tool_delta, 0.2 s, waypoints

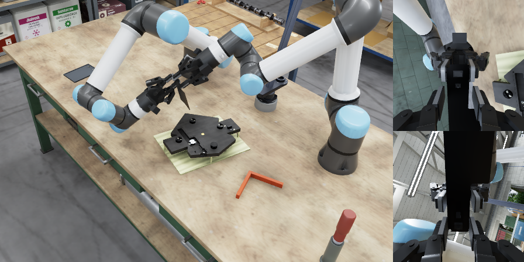R -59 818 1259, 75 -64 16, 62 77 13, 28. L -22 793 1237, -77 61 -16, 60 79 12, 39. Camera 1063, 3 64 77, 100 -4 0

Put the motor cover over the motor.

R500500500500500500472 L500500500500500500461
